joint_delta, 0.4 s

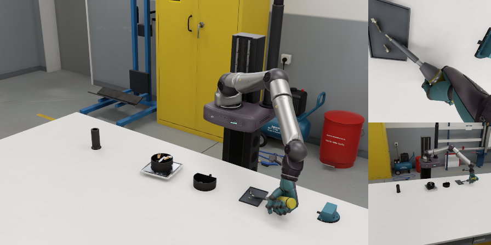R joints -63 71 -26 51 5 42 -100, 570 481 36, 84 -23 -48, -38 37 -85, 0, tips 36 63 103, 20 35 73, 6 33 73, -8 28 69, -20 28 68. Torso joints 633. Base. Camera 1727 956 880, -74 -55 -38, -60 80 1

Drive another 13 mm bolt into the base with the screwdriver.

R499490503522500490496500t498511492i502508481m499511480r498514483l499513478 B500500500
